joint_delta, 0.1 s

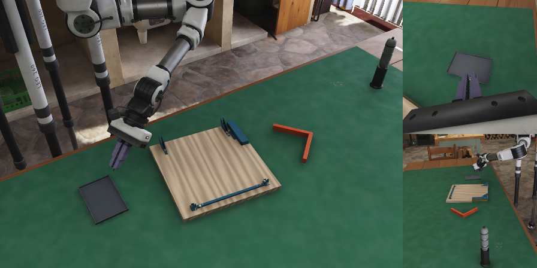R joints -43 93 110 134 92 29 7, 521 -279 87, -11 -70 -71, -99 8 7, 5. Torso joints 626. Base. Camera 1086 -854 896, -34 66 -67, 89 46 0

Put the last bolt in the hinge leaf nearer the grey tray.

R511556480489427576418501 B500500500
